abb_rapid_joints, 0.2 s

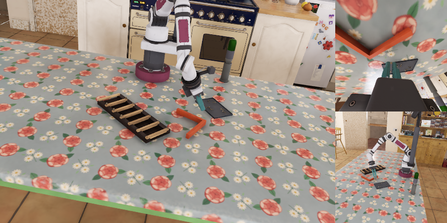R joints -22 50 94 18 66 44, 317 253 47, -37 37 -85, -88 -45 19, 6. Camera 1395 191 644, -86 -6 -51, -13 98 12
MoveAbsJ [-21.7,49.6,93.8,17.8,65.8,44.3], vmax, fine, tool0;
g_MoveTo 6.2;

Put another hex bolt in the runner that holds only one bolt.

MoveAbsJ [-21.7,47.3,92.3,2.4,66.5,61.5], vmax, fine, tool0;
g_MoveTo 5.5;
